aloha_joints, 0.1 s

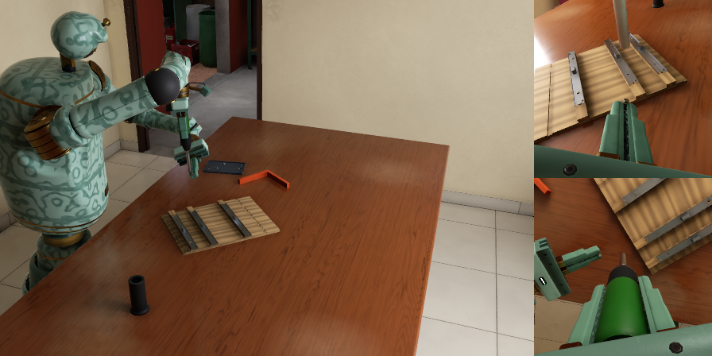R joints 125 6 -97 101 139 -99 122, 409 39 265, 7 -1 -100, 1 -100 1, 34. L joints 32 50 -41 112 119 -57 108, 428 98 90, 8 -91 -42, -92 9 -38, 2. Torso joints 262. Base. Camera 504 -1623 937, 9 89 -45, 100 -10 1
[0.552, 0.868, -0.724, 1.955, 2.086, -0.992, 1.877, 0.02, 2.181, 0.108, -1.697, 1.761, 2.427, -1.723, 2.131, 0.31, 0.262, 0.000, 0.000, 0.000]

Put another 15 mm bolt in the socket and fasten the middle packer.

[0.476, 0.823, -0.720, 1.963, 2.166, -0.895, 1.929, 0.00, 2.196, 0.111, -1.677, 1.739, 2.507, -1.743, 2.114, 0.00, 0.262, 0.000, 0.000, 0.000]
